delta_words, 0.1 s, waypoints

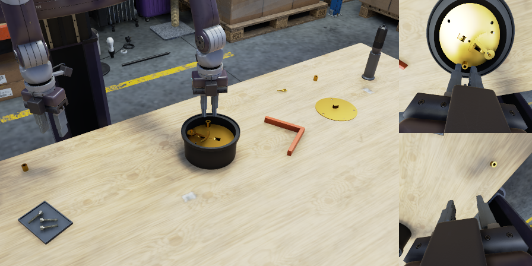R -387 624 813, -1 100 1, -96 -1 28, 46. L 29 641 921, 0 100 0, -100 0 -9, 19. Base. Camera 1517, 0 62 79, 100 0 0

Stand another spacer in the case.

R left 61 down 33 near 7 cw 7 L right 0 tipaway 0 close 1 B500500500
